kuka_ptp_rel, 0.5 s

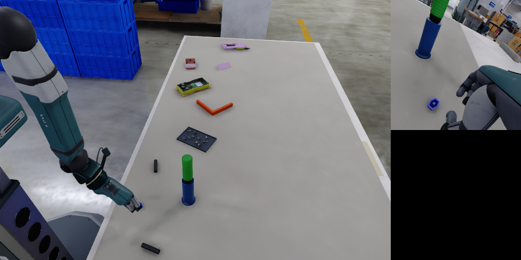R joints 102 56 126 -42 19, -13 -456 802, 17 -13 -98, -46 -89 4, 19, tips 17 23 106, 17 70 108, 6 44 74. Torso joints 710. Base. Camera -463 -729 1551, 74 10 -66, 13 -99 0

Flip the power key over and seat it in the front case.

PTP_REL {A1 -0.40, A2 3.18, A3 -0.08, A4 -5.45, A5 13.57}
GRIP(19.8)
